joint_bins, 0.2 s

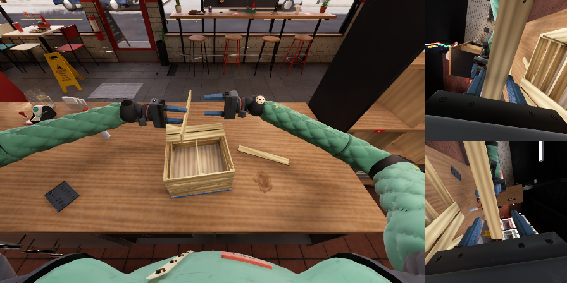R joints 51 45 -60 116 -44 30 -157, 670 24 1144, 0 100 0, 1 0 100, 66. L joints 61 64 -74 122 157 -34 6, 622 116 1129, -1 -99 -10, -5 10 -99, 45. Torso joints 761. Base. Head 0 48. Camera 141 2 1518, 66 0 -75, 0 -100 0

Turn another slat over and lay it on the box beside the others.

129 127 127 128 127 127 129 152 109 115 150 127 124 131 127 81 128 128 128 128 128 128
